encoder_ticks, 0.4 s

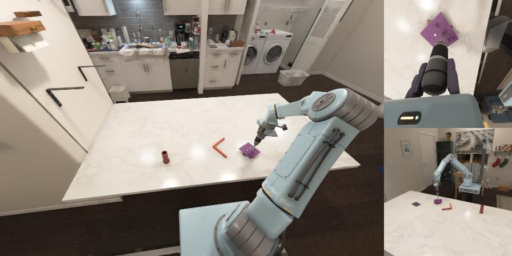R joints 56 44 31 97 -45 55 -118, 497 -318 970, 0 -1 -100, -100 -3 0, 38. Torso joints 578. Base. Camera 21 175 1569, 71 -8 -70, -12 -99 0
2687,2551,2402,3151,1536,2676,707,38,578,0,0,2048

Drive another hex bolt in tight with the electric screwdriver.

2659,2568,2389,3109,1524,2733,690,28,578,0,0,2048
